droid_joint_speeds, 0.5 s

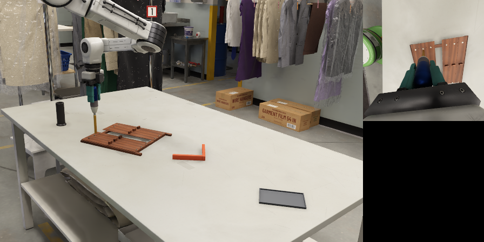R joints 16 66 -109 109 -119 81 -16, 577 253 190, 0 0 -100, 90 43 0, 34. Torso joints 603. Base. Camera -189 -1248 644, 61 72 -32, 77 -64 3

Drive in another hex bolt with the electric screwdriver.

[-0.03, -0.03, -0.01, -0.04, -0.03, -0.02, 0.01, 1.00, 0.000, 0.000, 0.000, 0.000]
